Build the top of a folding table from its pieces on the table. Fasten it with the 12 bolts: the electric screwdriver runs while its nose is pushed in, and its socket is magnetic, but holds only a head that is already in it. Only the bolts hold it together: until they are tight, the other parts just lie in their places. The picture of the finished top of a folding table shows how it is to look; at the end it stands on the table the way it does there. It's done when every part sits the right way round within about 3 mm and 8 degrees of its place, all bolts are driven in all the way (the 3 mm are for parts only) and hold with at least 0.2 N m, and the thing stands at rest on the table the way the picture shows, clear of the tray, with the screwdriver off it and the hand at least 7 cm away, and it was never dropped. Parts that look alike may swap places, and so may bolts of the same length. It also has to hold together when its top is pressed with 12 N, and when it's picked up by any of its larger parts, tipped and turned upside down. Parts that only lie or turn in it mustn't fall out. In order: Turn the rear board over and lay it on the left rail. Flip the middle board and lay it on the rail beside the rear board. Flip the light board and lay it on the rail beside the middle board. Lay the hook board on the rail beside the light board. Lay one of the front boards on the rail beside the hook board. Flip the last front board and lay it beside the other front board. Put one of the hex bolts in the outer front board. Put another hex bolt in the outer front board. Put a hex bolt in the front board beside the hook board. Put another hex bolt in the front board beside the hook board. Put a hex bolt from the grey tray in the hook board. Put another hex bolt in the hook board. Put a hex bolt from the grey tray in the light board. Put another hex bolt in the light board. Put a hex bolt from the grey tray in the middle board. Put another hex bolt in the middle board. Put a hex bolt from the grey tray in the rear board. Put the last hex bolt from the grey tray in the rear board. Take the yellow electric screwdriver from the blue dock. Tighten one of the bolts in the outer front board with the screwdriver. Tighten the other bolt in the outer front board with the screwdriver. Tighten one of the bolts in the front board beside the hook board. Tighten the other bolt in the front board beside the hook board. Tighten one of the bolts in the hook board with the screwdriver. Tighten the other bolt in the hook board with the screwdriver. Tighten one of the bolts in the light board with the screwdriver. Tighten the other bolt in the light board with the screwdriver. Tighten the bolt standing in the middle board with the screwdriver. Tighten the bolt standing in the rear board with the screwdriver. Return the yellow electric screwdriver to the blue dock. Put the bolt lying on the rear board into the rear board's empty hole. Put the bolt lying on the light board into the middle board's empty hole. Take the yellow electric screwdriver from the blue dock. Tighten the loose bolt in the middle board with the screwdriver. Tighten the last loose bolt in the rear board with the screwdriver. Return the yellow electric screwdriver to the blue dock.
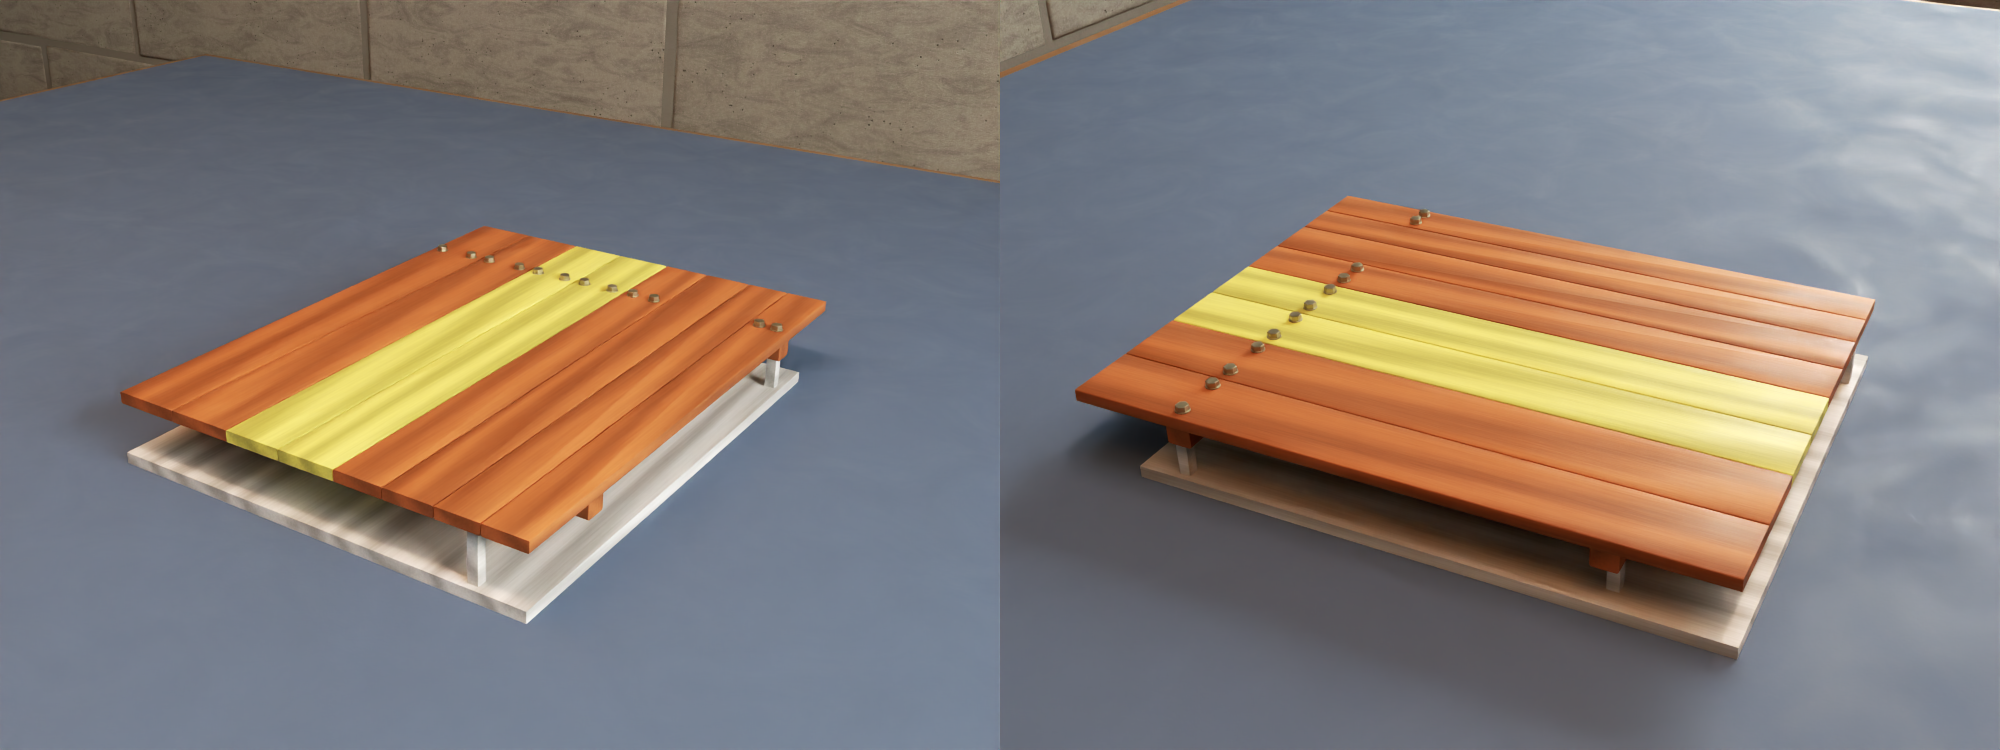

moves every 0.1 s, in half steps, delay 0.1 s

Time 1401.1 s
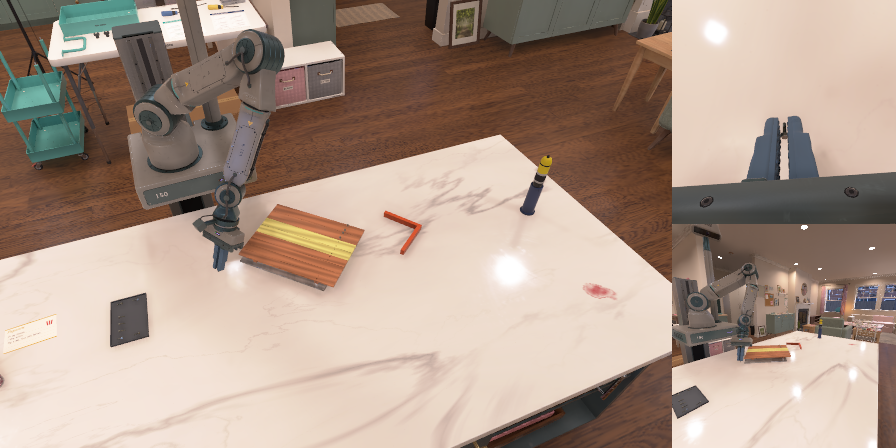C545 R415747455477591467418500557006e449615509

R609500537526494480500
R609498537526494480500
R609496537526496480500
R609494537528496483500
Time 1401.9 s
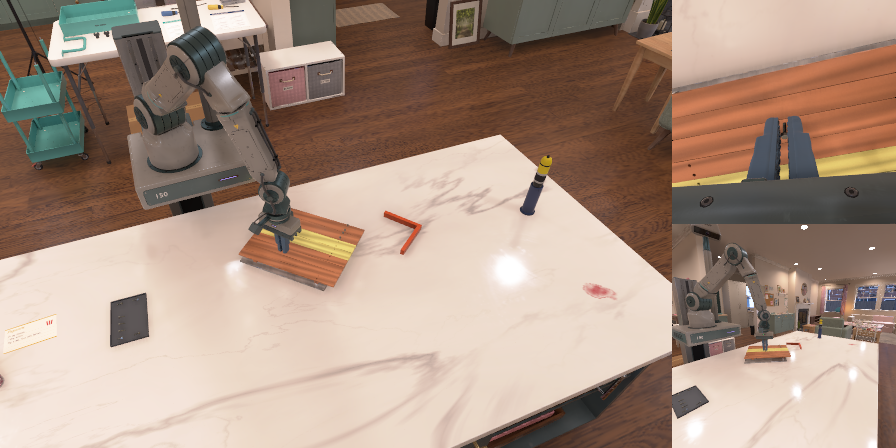C545 R460744470503600500414502551006e423606480

R610498543530496483500
R608496541530496483500e500562447
R601500537527498485500
R581508534521498486500
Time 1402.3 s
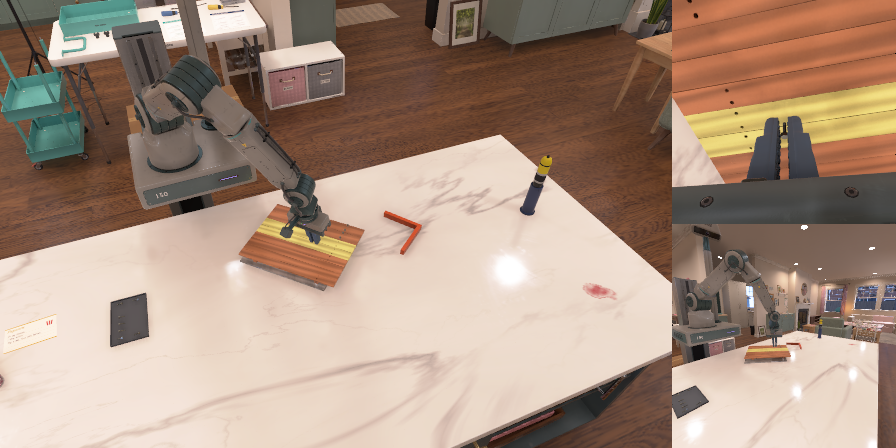C545 R483743478513597520412502548006e421617468

R556516525516498491500
R532526512509500494500
R515528505
R504518501
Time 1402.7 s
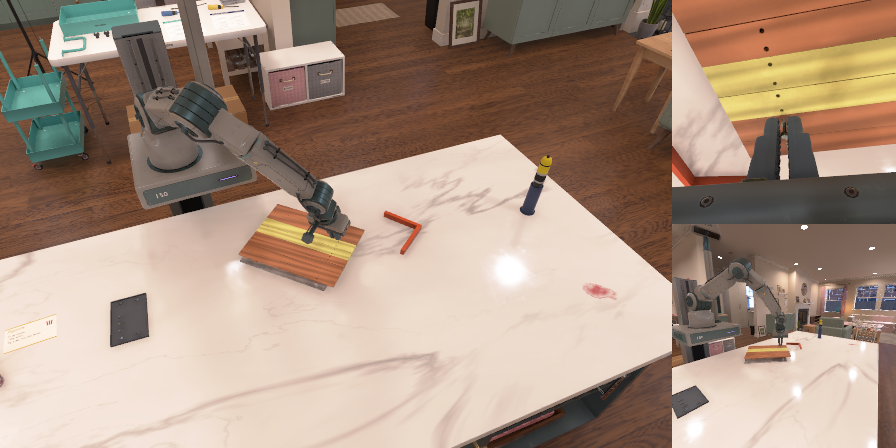C545 R496746483519593531412503547006e424627463

R500506500
hold
hold
hold
hold
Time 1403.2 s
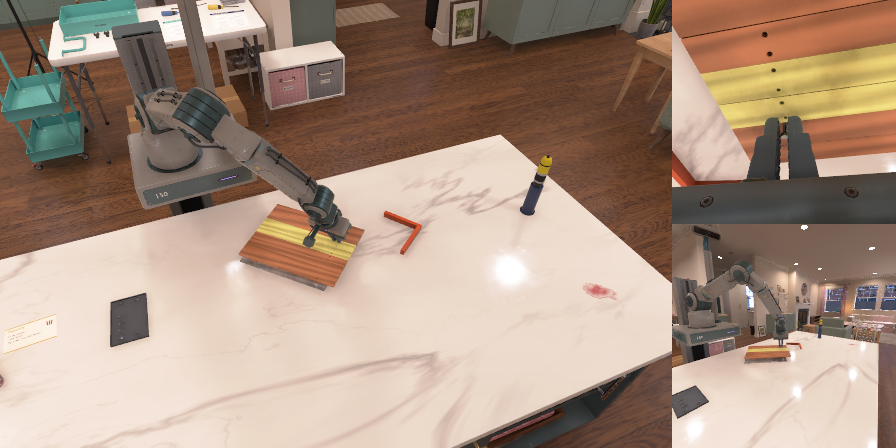C545 R496748483520593531412503548006e425629462

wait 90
R500502500
R500506502500498500500
R500508502500498498500
hold
hold
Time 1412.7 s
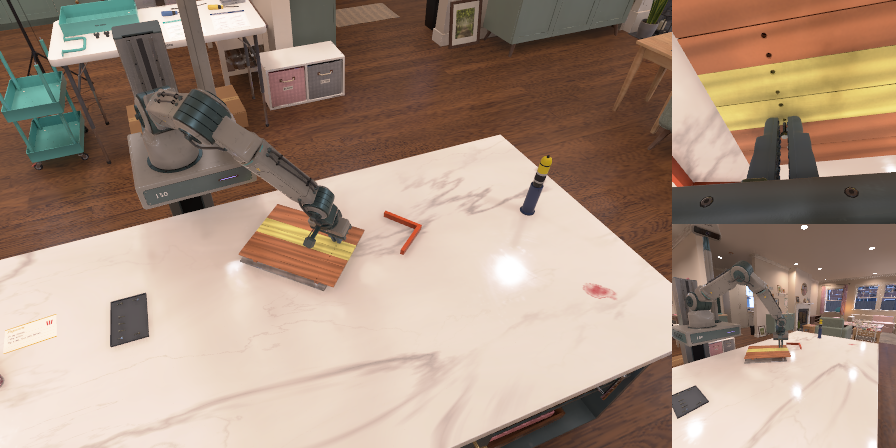C545 R496749484520593532412503547006e425630462

hold
R500500500
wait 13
R500504500
R500510500
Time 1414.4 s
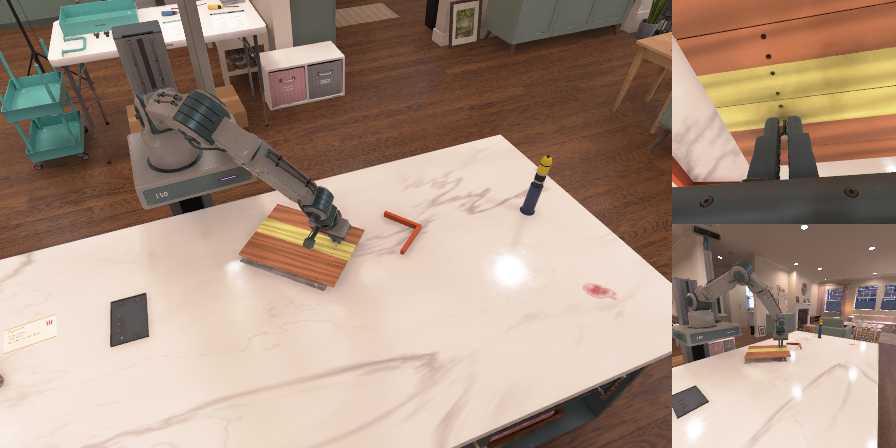C545 R496750484521593532412504547006e425630462

R500510500
hold
hold
hold
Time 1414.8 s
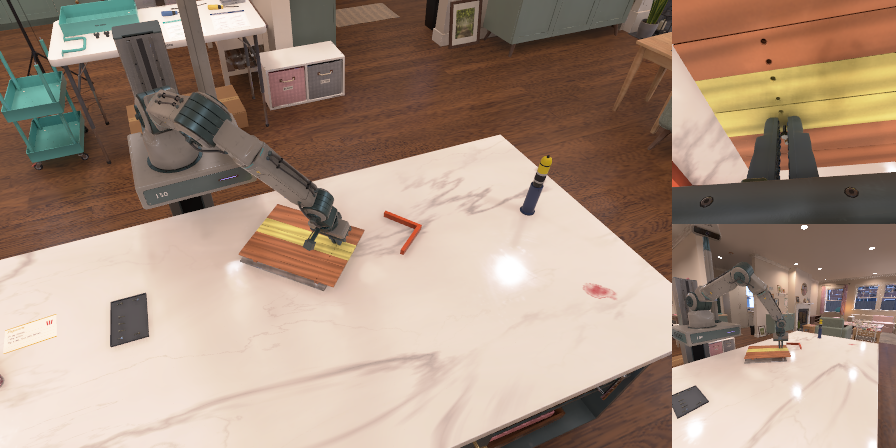C545 R496751484521593532412504547006e425632462

hold
hold
hold
hold
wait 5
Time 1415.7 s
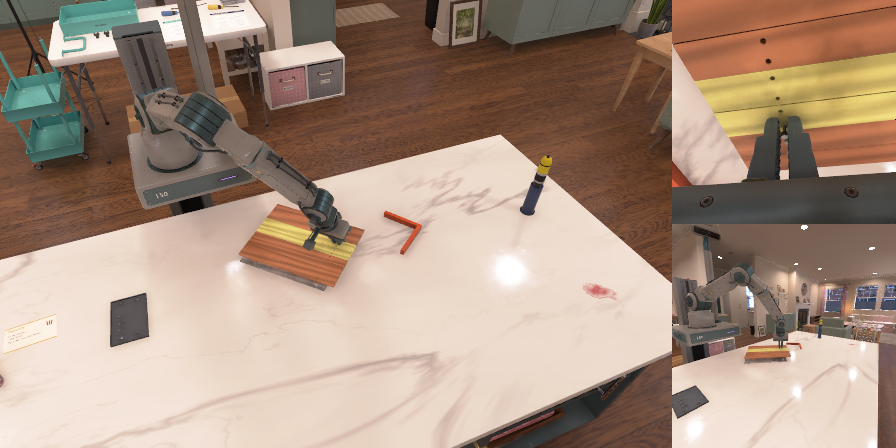C545 R496751484521593532412504547006e425632462

hold
hold
hold
hold
hold
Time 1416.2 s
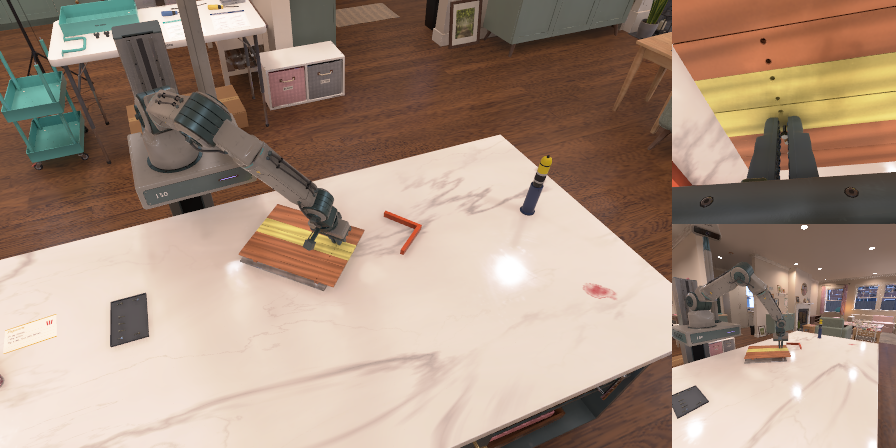C545 R496751484521593532412504547006e425632462

hold
hold
hold
hold
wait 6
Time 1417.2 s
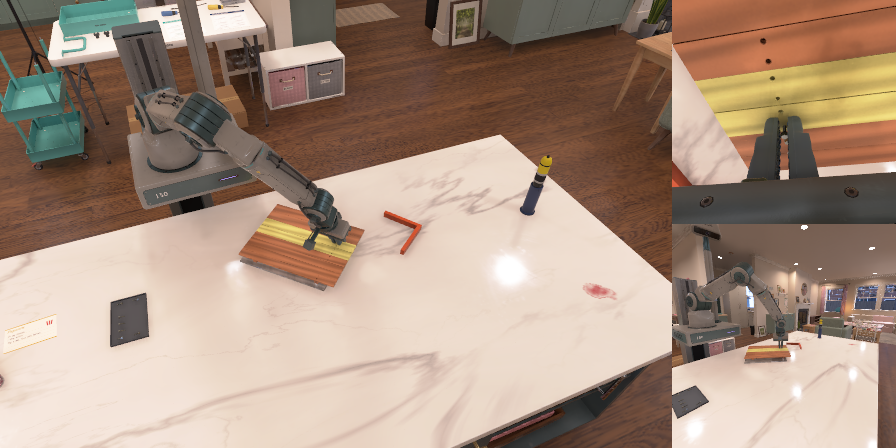C545 R496751484521593532412504547006e425632462

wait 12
R500500500500500500514
R500500500500500500506
hold
R496490499
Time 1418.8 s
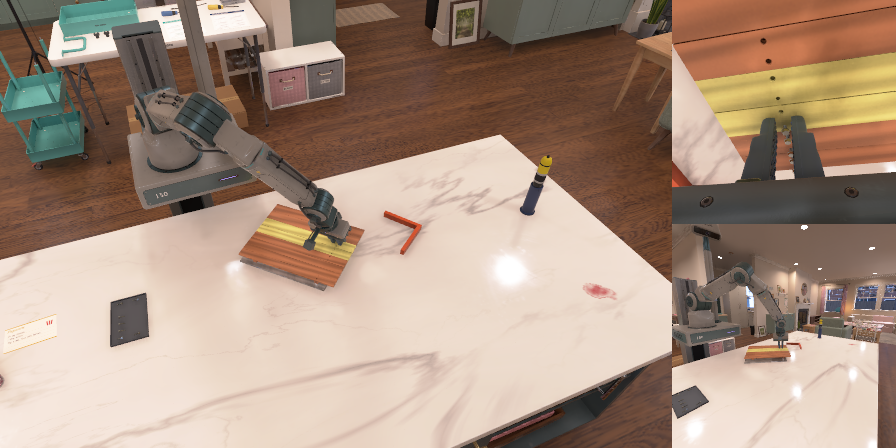C545 R496751484521593532412504547012e425632462

R492474499500498502500
R476466489493490503500
R451468477487478506500
R431474469484472507500
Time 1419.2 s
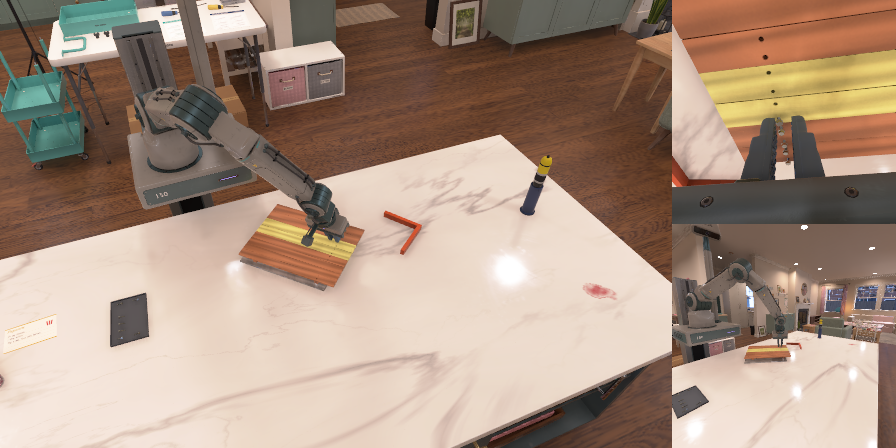C545 R493746482518594530409504542012e424628462

R421480465482468507500
R419484464480466506500
R421486465480466506500
R423486463481468505500
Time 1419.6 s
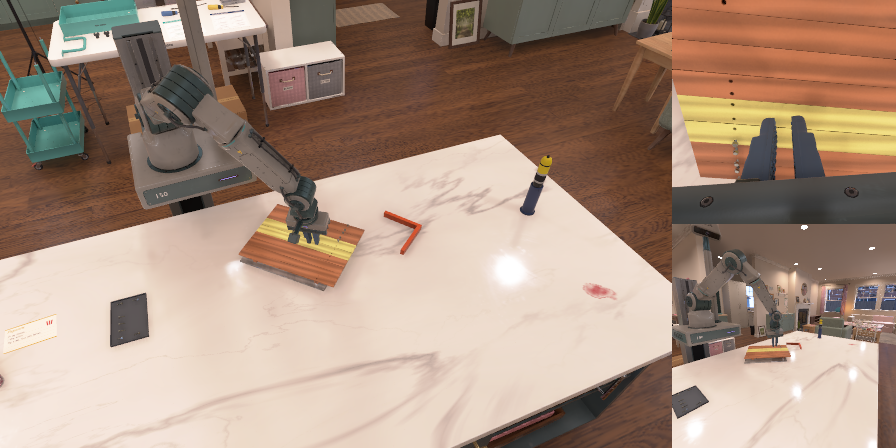C545 R477742475508598520402504520012e417618464

R426486462481468503500
R424484459479468502500
R424484461479468502500
R426484462480468500500
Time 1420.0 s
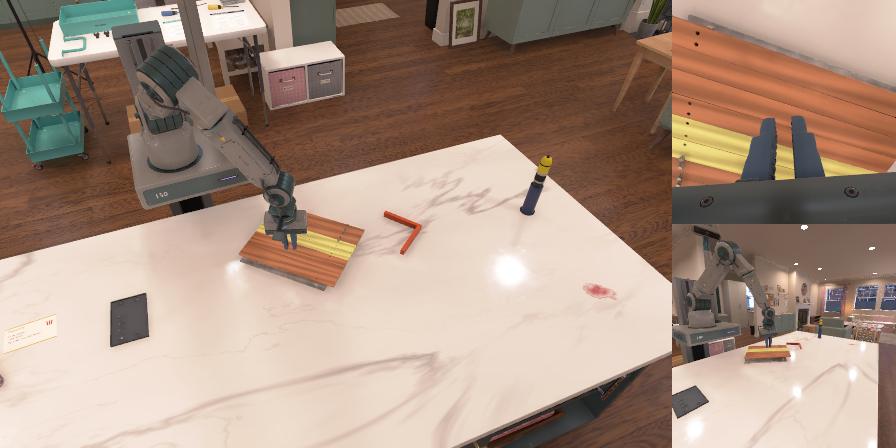C545 R461739467503600507400503496012e411609467

R428484460480468498500
R428484460478468496500
R428486462478468496500
R431486465481468494500
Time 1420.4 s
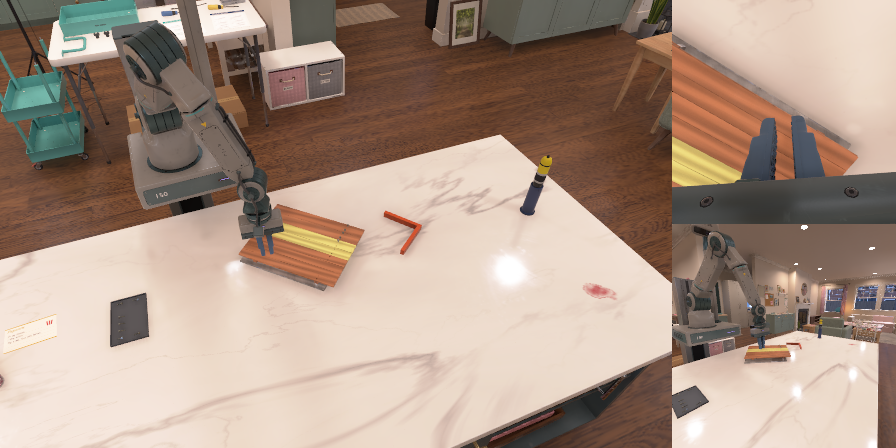C545 R446736458505600492404503472012e406600473

R435488465483470495500
R442492473487474495500
R454496483491480496500
R468494486493486497500
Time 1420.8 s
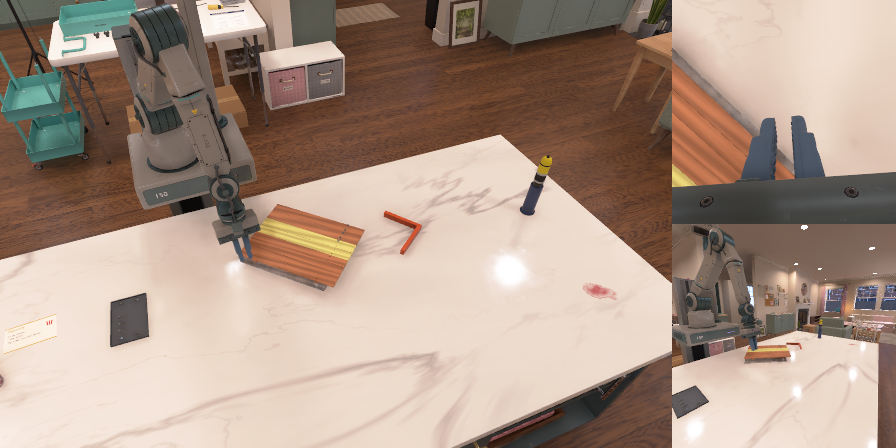C545 R433734452511598483412502453012e407593482

R474492485491488496500
R471494482491488496500
R465496481491484496500
R450500474487478492500
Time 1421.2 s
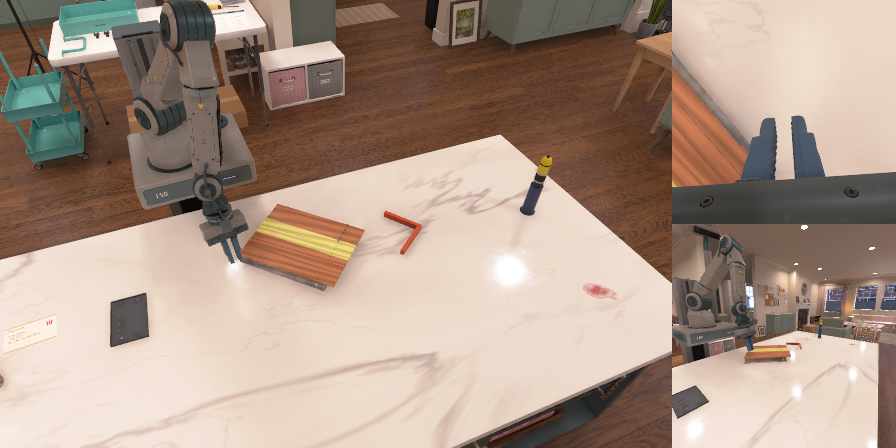C545 R427733449517596479417502444012e419594493

R437502468484470489500
R431502465482468486500
R431506467484468487500
R430512471487468485500
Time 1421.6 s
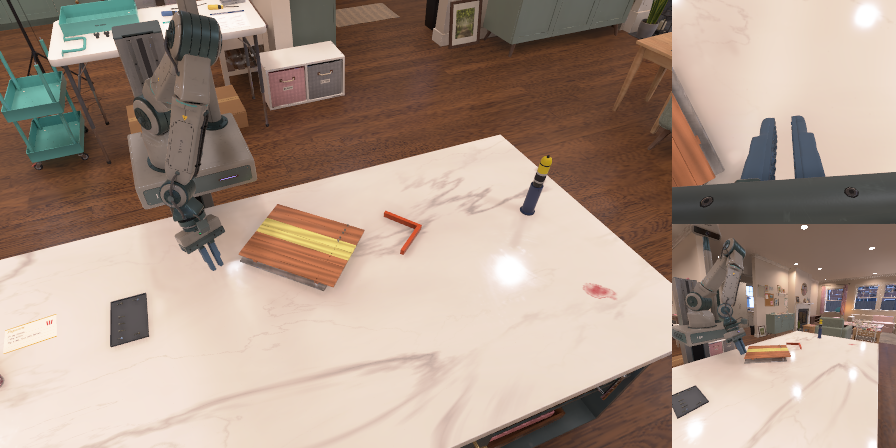C545 R414733443529592473430501428012e422599488

R432514471487468485500e472552413
R430516471487468483500
R432516471489468484500
R433516469491468482500
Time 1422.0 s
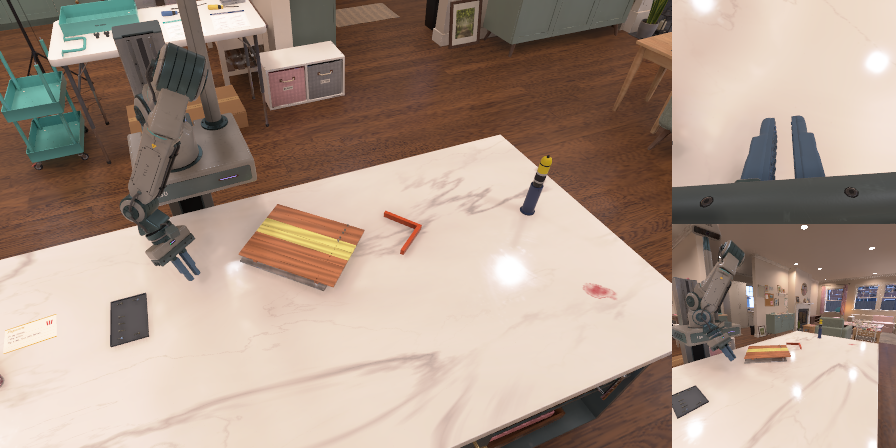C545 R400736437545585474449501414012e416609471

R433514469491466482500
R430516471492466480500
R428516470494468480500e417564435
R430516473495470481500e406556446
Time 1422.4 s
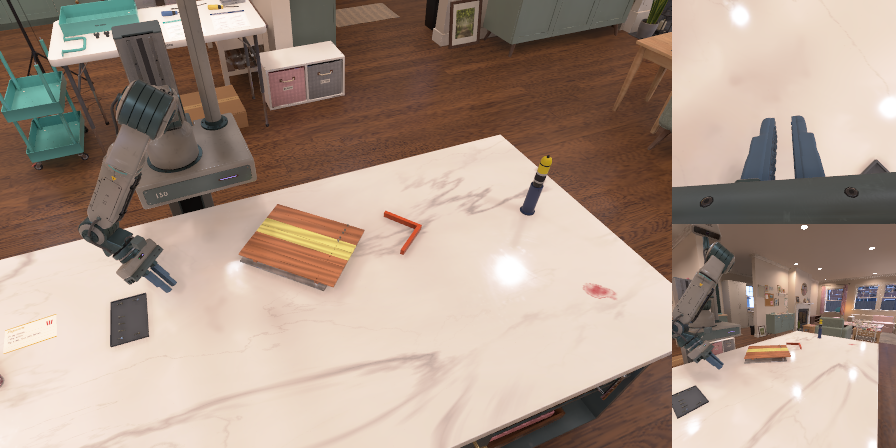C545 R385739430562577482471500404012e400621454

R435514476497470481500e377532461
R445512479497474483500e353506480
R449508480497478485500e379510492
R453508481496480487500
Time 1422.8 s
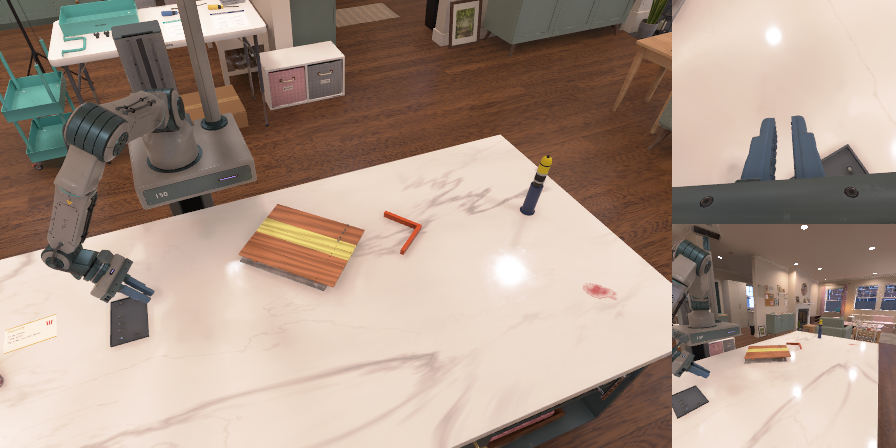C545 R373742425574567494491500400012e376628445

R447512480499474486500
R437518478501470482500
R431520479502470480500
R437524480502472480500e420580493
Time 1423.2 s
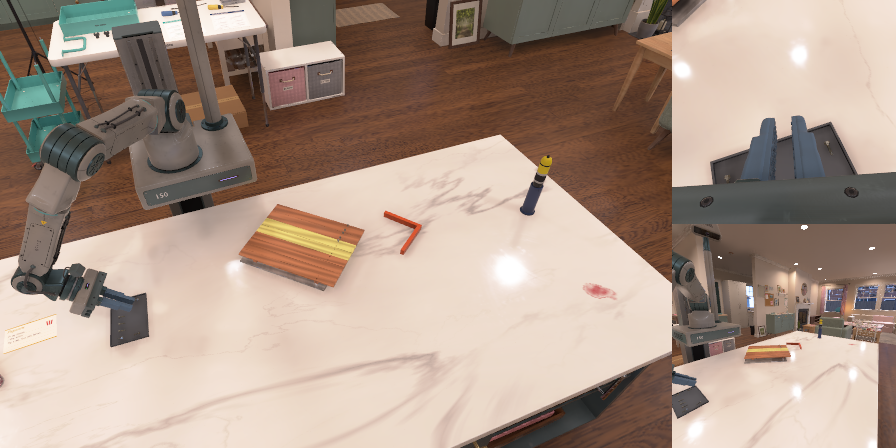C545 R360745421581558509511500401012e361638442

R454532485503478486500
R469540490501486492500e447560502
R487540495501494496500e458542504
R494532497
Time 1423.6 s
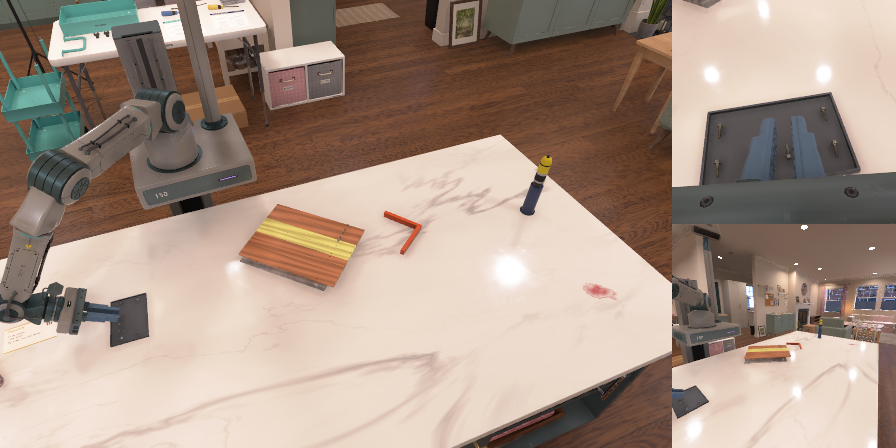C545 R352752418584550521525500403012e347654441

R498518500
hold
R500500500
hold
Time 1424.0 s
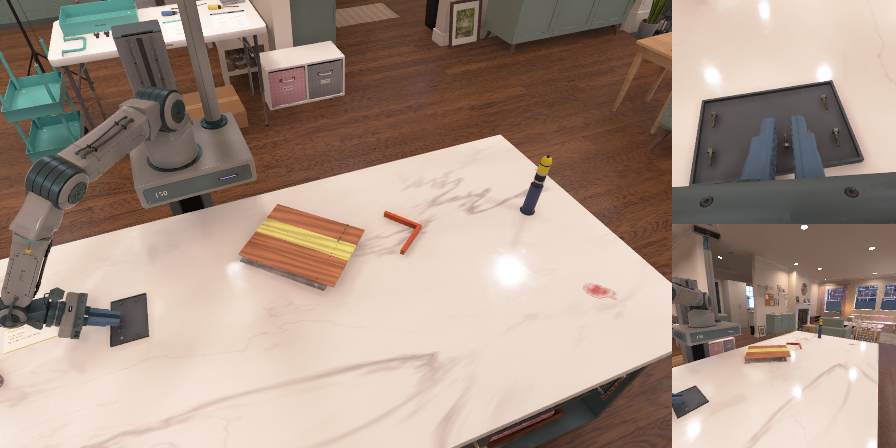C545 R351755418584550521525500403012e344658442

hold
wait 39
R500504500500496500500
R500508500500490500500
R500510500500488500500
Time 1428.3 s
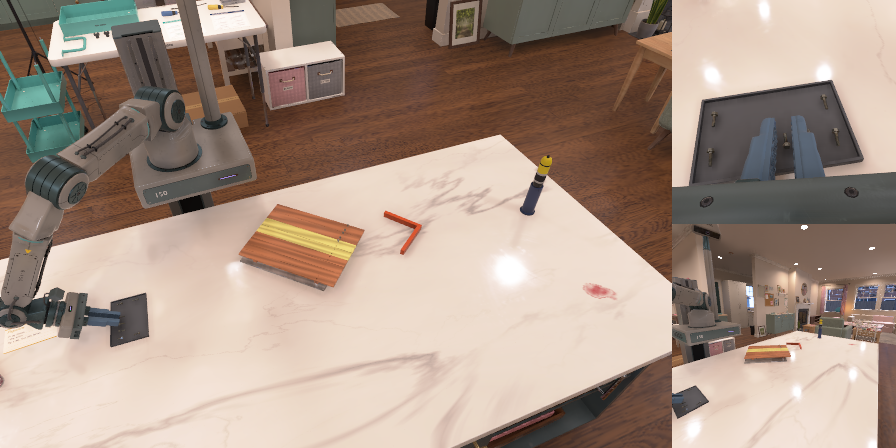C545 R351756418584550522525500403012e344658442

R498508500500490500500
R498508500500494500500
R500508500500496500500
R500508500
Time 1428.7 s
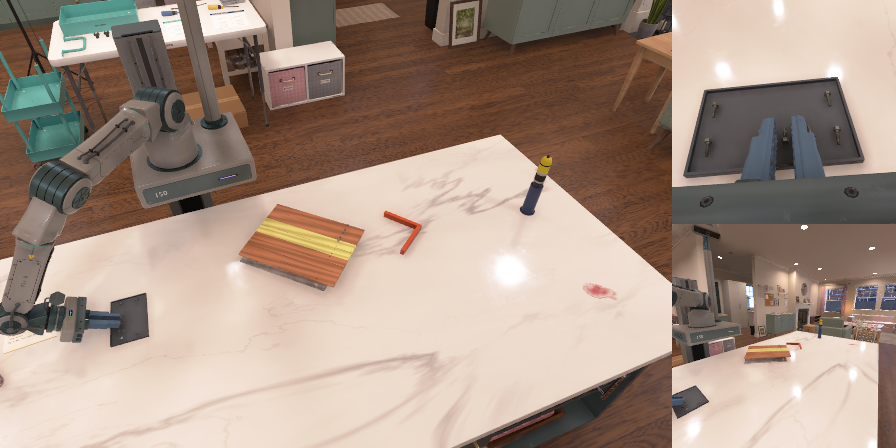C545 R351758418582550528532500405012e344661441

R500506500
R500506502
hold
hold
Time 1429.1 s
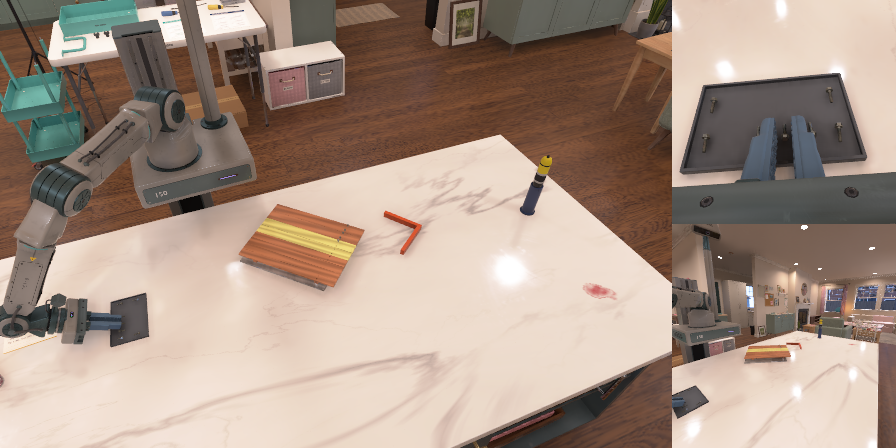C545 R351759418582550528533500406012e344663441

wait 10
R500502500
R500504498
hold
hold
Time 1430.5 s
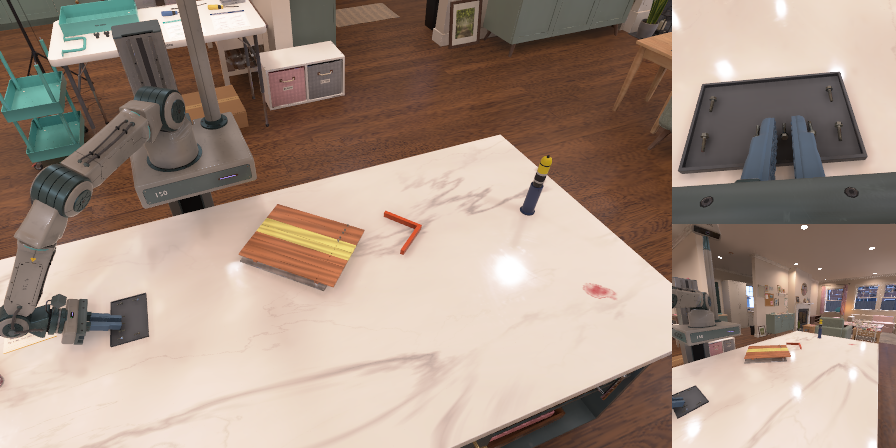C545 R351759418582550528533499406012e344663441

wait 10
R500504502500500500488
hold
hold
hold
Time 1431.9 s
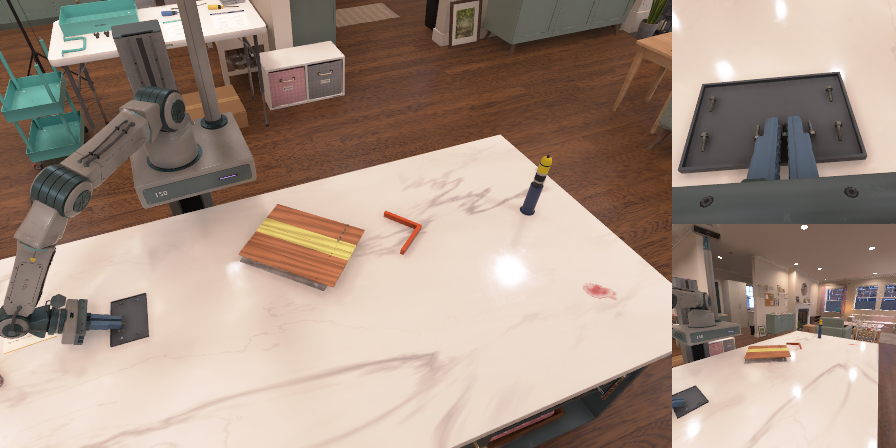C545 R351759418582550528533499406006e344664441

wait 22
R500498500
R500484500
R504466501500500502500e497456504
R513444505499504504500
R526436511497508507500e517406507
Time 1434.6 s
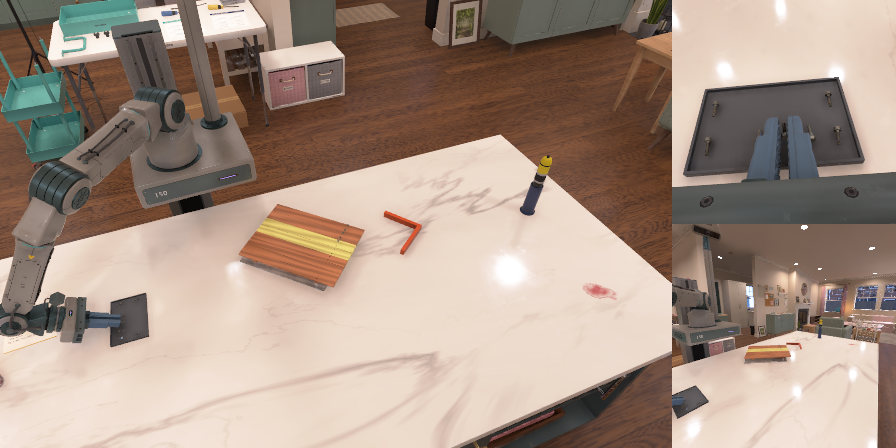C545 R351756418582550528533500406006e344660442

R554452518495516513500
R575474524496522520500
R589490527496526522500
R590498529496528524500
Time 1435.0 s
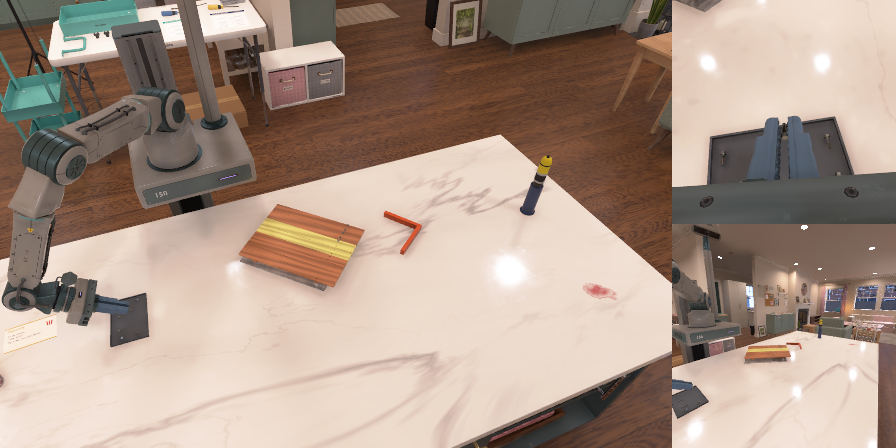C545 R361746421579558518522499402006e351639443

R587502533498528524500
R585504534499528524500e554430525
R584504532499528524500e525432531
R578502531502526523500e475436538
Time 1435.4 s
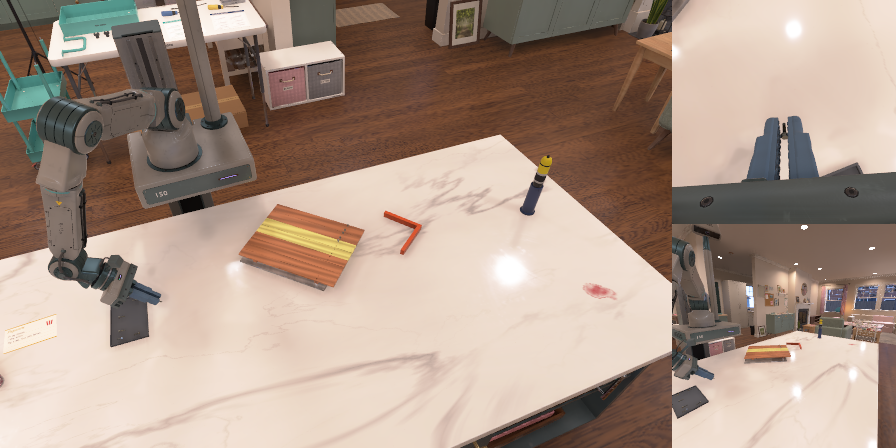C545 R380747428570571501502499400006e364623447

R558498525503520517500e442454536
R538496515502514513500e423476530
R530500514502510511500e397498527
R530502516502510509500e362524529
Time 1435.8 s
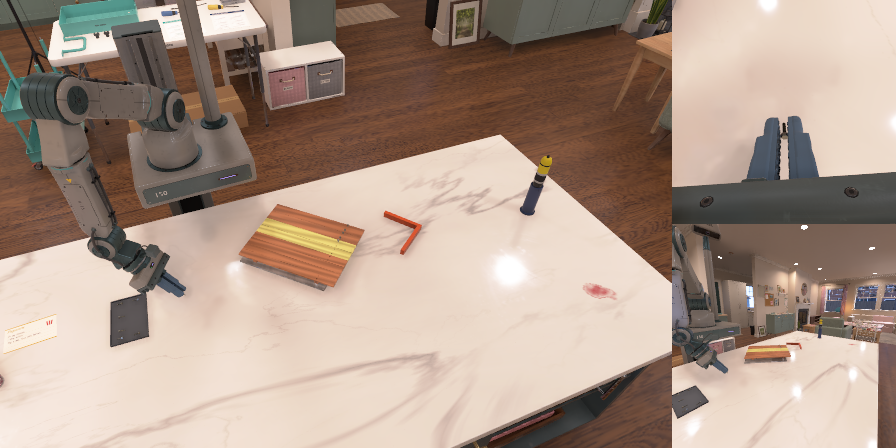C545 R393747433559580492487500401006e355614454

R532500514500510508500e330560537
R534498513500510508500
R537494511502512511500e355618536
R537492507500514510500
